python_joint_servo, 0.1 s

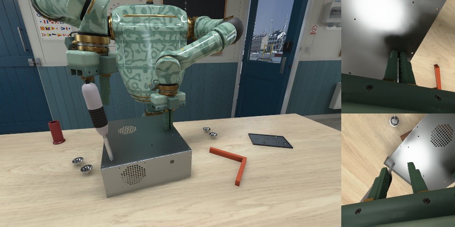R joints 102 19 -108 65 -110 100 -51, 573 -157 252, -4 -8 -100, -90 43 0, 36. L joints 89 12 -111 84 108 -79 116, 461 31 120, 0 0 -100, -32 95 0, 5. Torso joints 369. Base. Camera 981 -32 364, -93 13 -35, 14 99 -1
right.servo_j([1.776, 0.324, -1.892, 1.126, -1.919, 1.741, -0.891])
right.gripper.move(0.036)
left.servo_j([1.546, 0.208, -1.933, 1.464, 1.881, -1.383, 2.016])
left.gripper.move(0.005)
torso.move(0.369)
base.move(0.000, 0.000, 0.000)

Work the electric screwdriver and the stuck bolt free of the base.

right.servo_j([1.783, 0.317, -1.904, 1.127, -1.916, 1.736, -0.979])
left.servo_j([1.527, 0.203, -1.939, 1.445, 1.866, -1.371, 2.005])
left.gripper.move(0.003)
